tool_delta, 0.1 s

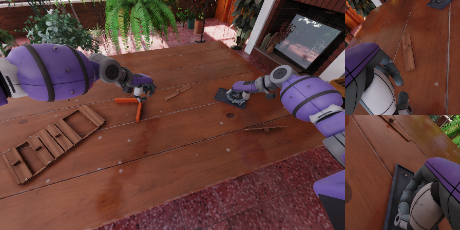R 299 473 480, -6 100 5, -76 -8 64, 0, tips 18 40 105, 19 54 107, 7 45 63, -10 43 56. L -106 397 425, 3 100 5, -63 6 -78, 5, tips 18 -33 106, 18 -61 108, 6 -43 74, -10 -41 66. Base. Head -17 50. Camera 474, 0 77 64, 100 0 0

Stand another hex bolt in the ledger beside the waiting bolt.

R499500495t500503499i501497498m500499501r500500500 L500500500500500500499t500500500i500500500m500500500r500500500 E500500
